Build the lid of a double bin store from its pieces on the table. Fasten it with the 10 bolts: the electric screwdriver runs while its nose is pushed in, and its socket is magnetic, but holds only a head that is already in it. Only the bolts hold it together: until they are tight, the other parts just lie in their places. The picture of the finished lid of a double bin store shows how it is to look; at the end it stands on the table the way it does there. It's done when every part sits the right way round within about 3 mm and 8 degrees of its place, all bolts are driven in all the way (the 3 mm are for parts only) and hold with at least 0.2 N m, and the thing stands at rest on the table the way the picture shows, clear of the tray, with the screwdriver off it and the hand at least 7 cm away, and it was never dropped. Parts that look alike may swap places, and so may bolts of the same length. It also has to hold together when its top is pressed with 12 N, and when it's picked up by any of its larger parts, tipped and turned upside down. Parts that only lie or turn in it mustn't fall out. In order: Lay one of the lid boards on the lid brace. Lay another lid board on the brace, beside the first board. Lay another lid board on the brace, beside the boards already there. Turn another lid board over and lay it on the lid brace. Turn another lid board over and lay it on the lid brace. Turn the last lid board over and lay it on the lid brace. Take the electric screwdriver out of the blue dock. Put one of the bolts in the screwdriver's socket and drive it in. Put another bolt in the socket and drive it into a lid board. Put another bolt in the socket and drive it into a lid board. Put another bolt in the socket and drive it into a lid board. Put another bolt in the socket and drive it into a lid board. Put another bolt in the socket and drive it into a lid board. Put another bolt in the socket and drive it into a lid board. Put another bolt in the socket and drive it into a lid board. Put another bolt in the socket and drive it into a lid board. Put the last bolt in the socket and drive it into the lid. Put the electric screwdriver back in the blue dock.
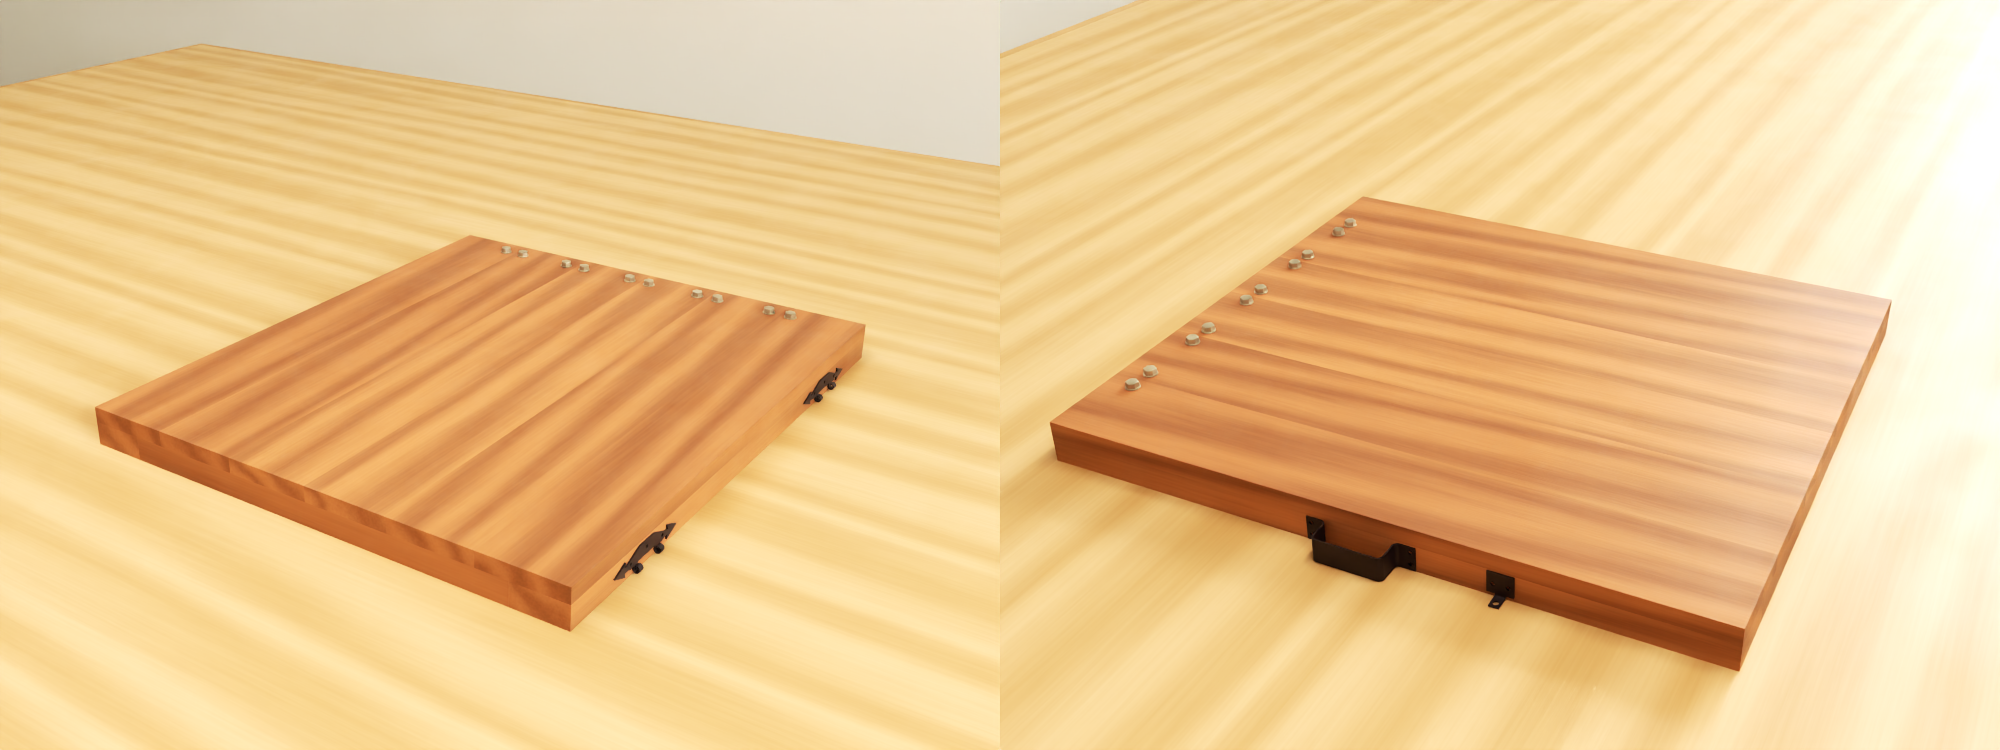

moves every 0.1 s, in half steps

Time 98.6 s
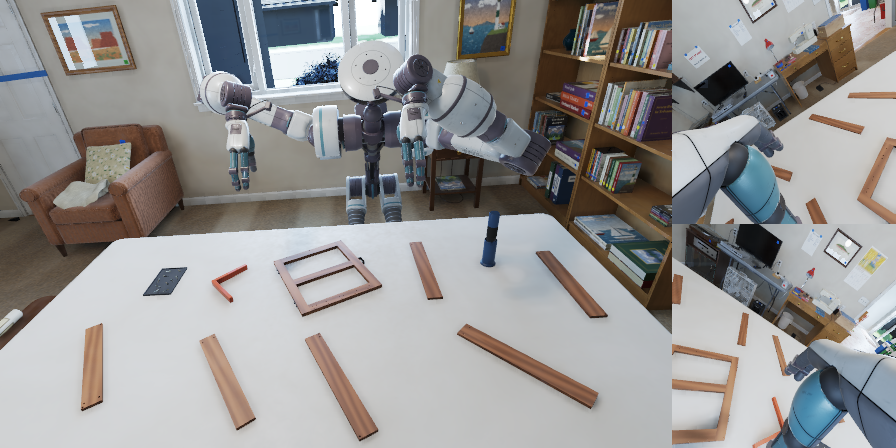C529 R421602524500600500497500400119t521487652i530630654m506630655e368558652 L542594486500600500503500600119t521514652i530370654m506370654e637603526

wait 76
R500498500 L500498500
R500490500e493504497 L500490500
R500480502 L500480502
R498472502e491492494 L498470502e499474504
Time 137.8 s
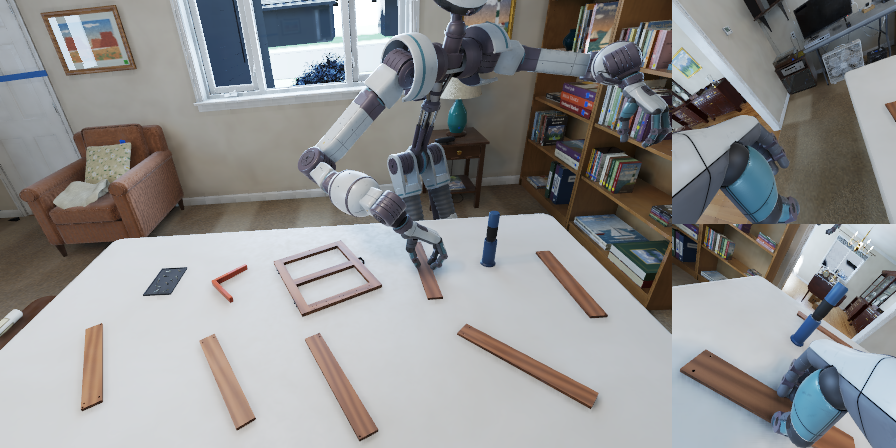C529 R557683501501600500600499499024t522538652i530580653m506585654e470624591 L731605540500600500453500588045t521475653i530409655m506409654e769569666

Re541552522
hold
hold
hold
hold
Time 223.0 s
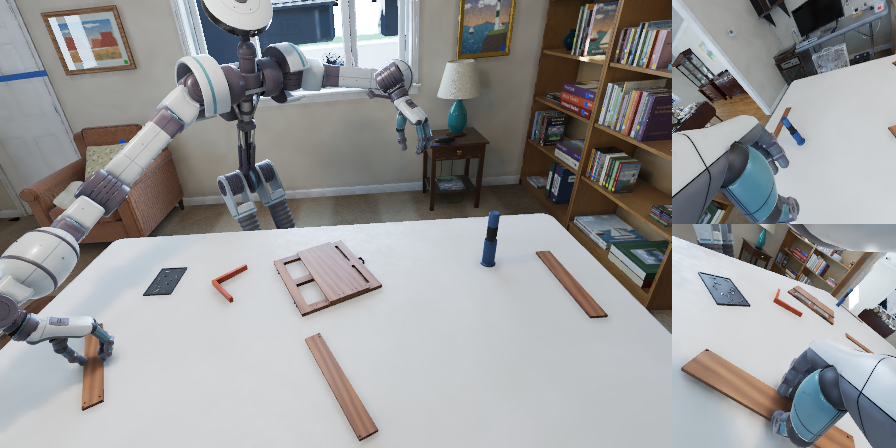C529 R318683422500600500588500548025t522539651i530582653m506586653e310602511 L558605566500600500432500574045t521475653i530409655m506409654e561569698

Rt502520494m500491498
Rt502521493i499487496
Rt502522492i499486496
Rt502523492
Rt502524491i500485495m501491497
hold
Rt502525491
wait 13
R500500500
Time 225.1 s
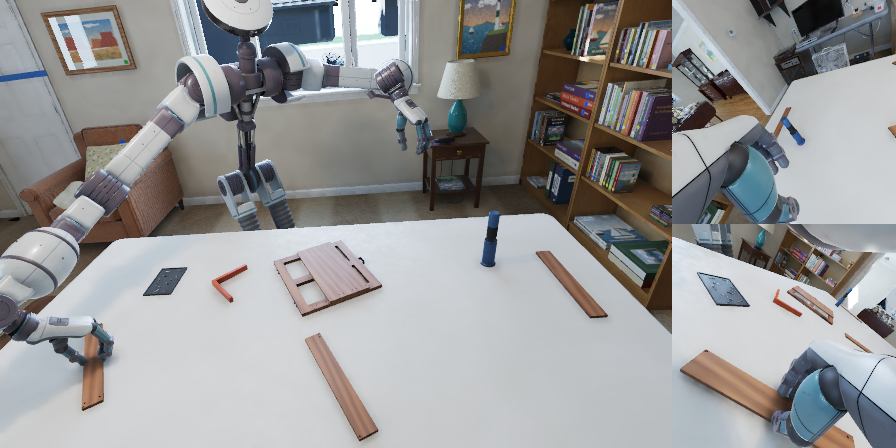C529 R318683423501600500588499547024t522539652i530581653m506586654e310602511 L558605566500600500432500574045t521475653i530409655m506409654e561569698

R500496498
R500484498
R500468500m500490497
R500454502
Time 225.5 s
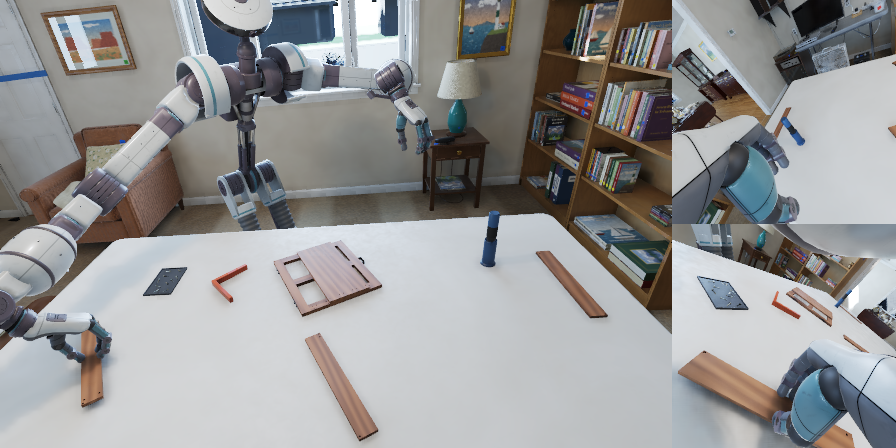C529 R318678422500600500588500548024t522539652i530581653m506586654e308601512 L558605566500600500432500574045t521475653i530409655m506409654e561569698

R498446502
R498448500500500500500
R500454498
R500464500
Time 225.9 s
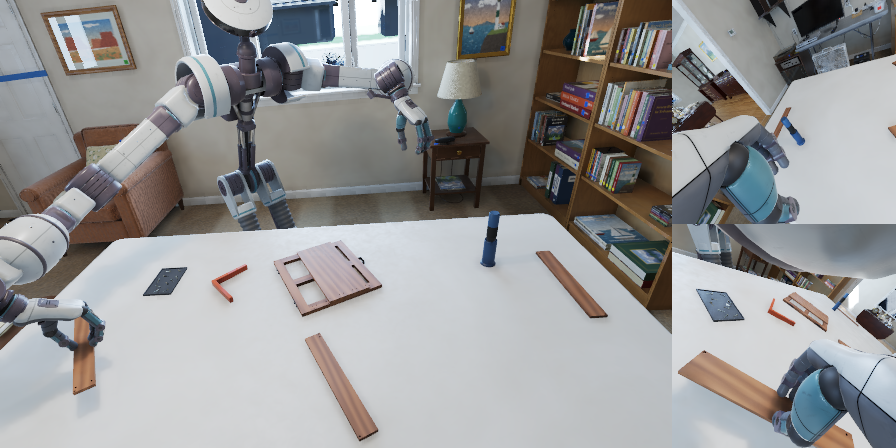C529 R318667422500600500588500548024t521539652i530581653m506586654e303598514 L558605566500600500432500574045t521475653i530409655m506409654e561569698

R500478500
R500490500
R500494500
hold
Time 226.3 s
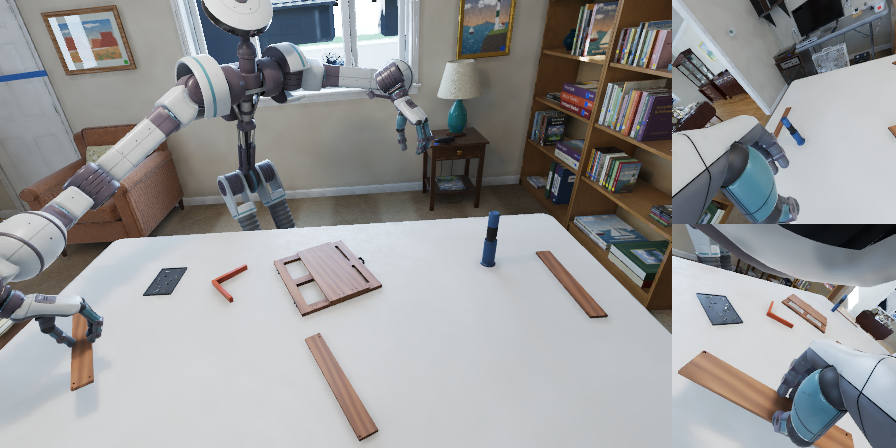C529 R318665422500600500588500548024t521539652i530581653m506586654e302597514 L558605566500600500432500574045t521475653i530409655m506409654e561569698

hold
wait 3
B501502497
B502505492
B503509486
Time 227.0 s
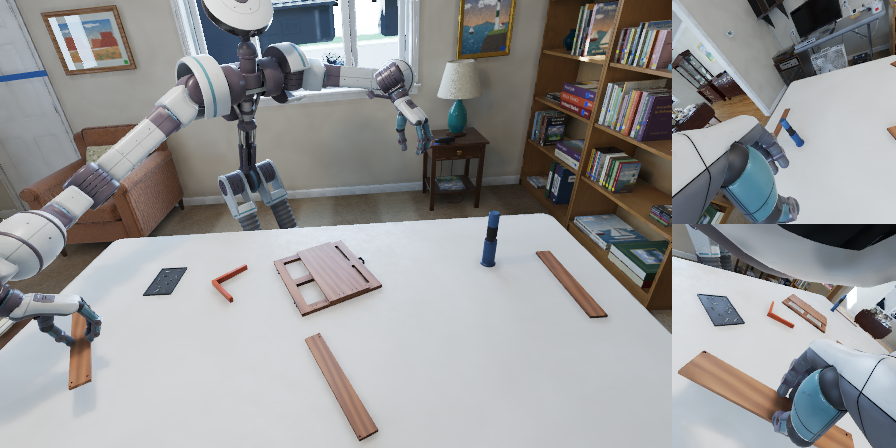C529 R316665424500600500589500546024t521539652i530581653m506586654e301597515 L558605564500600500434500575045t521475653i530409655m506409654e563569697

B504512482
B505516477
B506519473
B507521468
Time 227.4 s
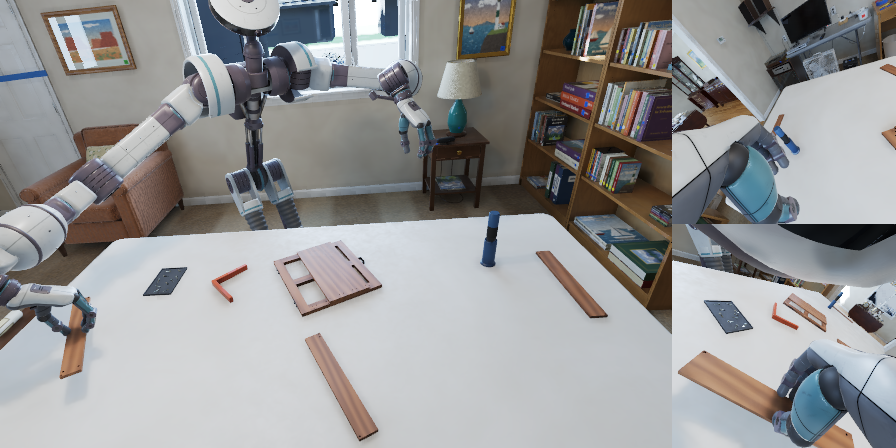C529 R307665434500600500592500540024t521539652i530581653m506586654e299597525 L558605556500600500439500579045t521475653i530409655m506409654e572569689

B509523464
B510526460
B510529456
B511531453
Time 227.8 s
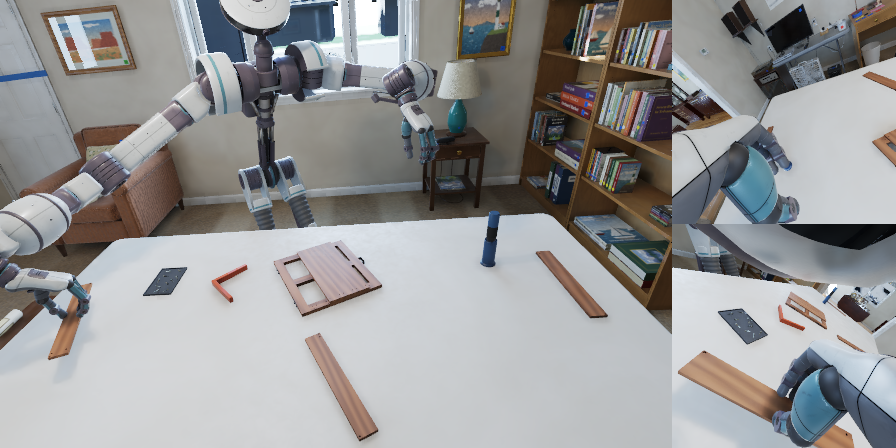C529 R293665452500600500596500528024t521539652i530581653m506586654e297597542 L557605541500600500450499586045t521475653i530409655m506409654e587569672

B512533450
B513534448
B513535446
B514537444
